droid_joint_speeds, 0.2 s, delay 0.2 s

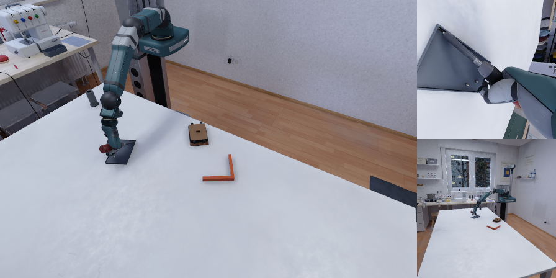R joints 73 75 50 17 -73, 260 -744 39, -45 -50 -74, 89 -30 -34, 0, tips 35 65 102, 20 40 65, 5 40 64. Torso joints 641. Base. Camera 942 -1101 780, -31 63 -71, 89 46 2

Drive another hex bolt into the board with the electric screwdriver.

[0.03, -0.05, 0.12, -0.09, 0.12, 1.00, 0.000, 0.000, 0.000, 0.000, 0.000, 0.000, 0.000, 0.000, 0.000, 0.000, 0.000, 0.000, 0.00]
